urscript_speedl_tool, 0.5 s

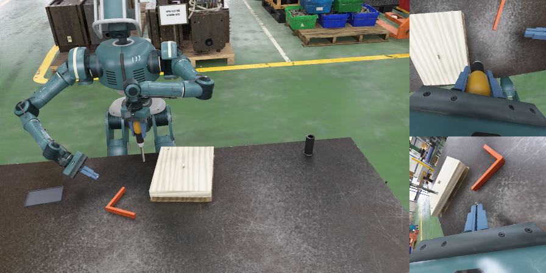R -511 973 1201, 83 53 -19, -49 52 -70, 2. L -308 803 1261, 0 100 -1, -94 0 34, 36. Base. Camera 1035, -2 55 84, 100 4 0

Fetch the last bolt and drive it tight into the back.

speedl(in_tool([0.024, -0.096, 0.113, 0.17, 0.49, -1.14]), a=5) # right
rq_move(255) # right
speedl(in_tool([0.127, 0.123, 0.005, -0.01, -0.01, 0.02]), a=5) # left
rq_move(255) # left
set_base([0.000, 0.000, 0.000])
